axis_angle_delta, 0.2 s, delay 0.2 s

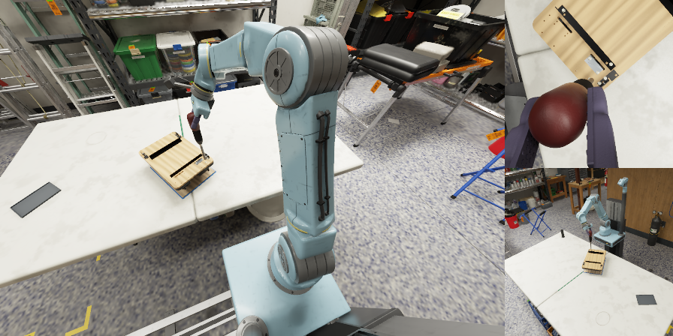R 552 184 311, 2 52 -86, 100 -2 2, 34. Base. Camera 11 159 662, 59 -21 -78, -34 -94 0

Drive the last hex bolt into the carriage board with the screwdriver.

position: 0.1 1.0 0.1; rotation: 0.00 0.00 1.00 32.2; gripper: 2.6
base: 0.0 0.0 0.0
